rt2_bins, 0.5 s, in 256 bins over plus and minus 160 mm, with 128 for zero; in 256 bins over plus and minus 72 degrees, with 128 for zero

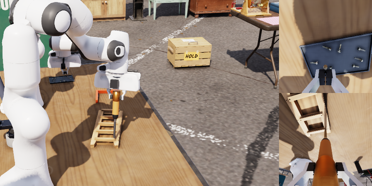R 438 -83 219, -11 -24 -96, 87 -50 2, 34. L 282 659 52, 0 -8 -100, -99 16 -2, 2. Camera 111 -1511 940, 26 86 -43, 96 -28 2

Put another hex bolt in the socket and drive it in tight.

0 139 154 122 108 137 127 255 193 68 140 99 129 132 255
